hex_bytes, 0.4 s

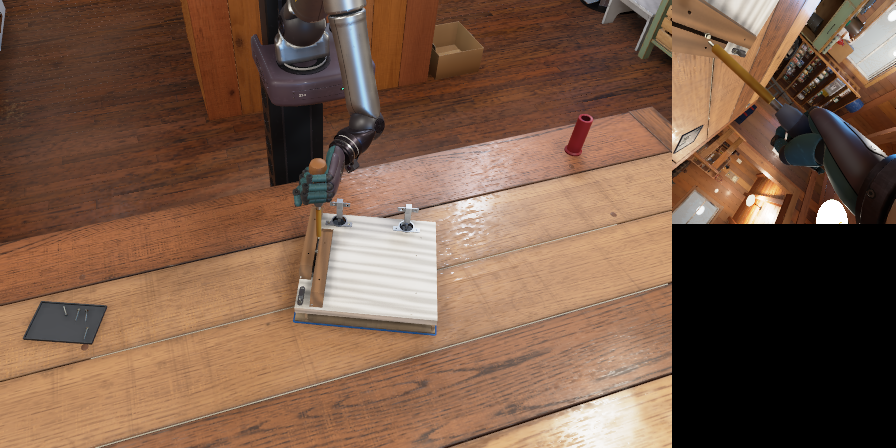R -88 837 851, -95 5 -30, 30 21 -93, 0, tips 35 63 103, 20 37 69, 5 35 70, -9 28 69, -21 27 69. Base. Camera 1087, 1 74 68, 100 -1 0

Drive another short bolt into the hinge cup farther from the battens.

79279F401800800800FFF800800800800800800800800800800800800800800800800800800
